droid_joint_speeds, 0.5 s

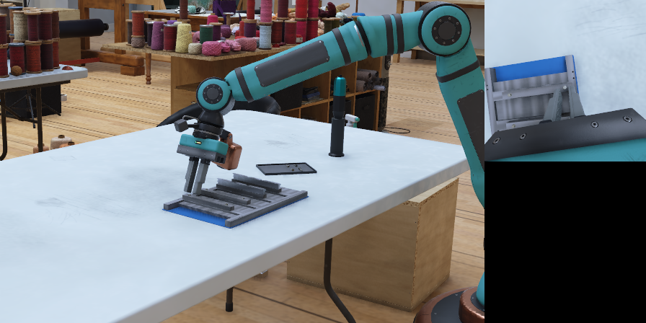R joints -35 19 94 21 54 113, 692 523 40, 1 37 -93, 100 2 2, 14. Base. Camera -409 1958 572, 54 -80 -25, -83 -56 2

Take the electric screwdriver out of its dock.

[0.00, -0.02, -0.04, -0.01, 0.04, 0.02, 0.87, 0.000, 0.000, 0.000]
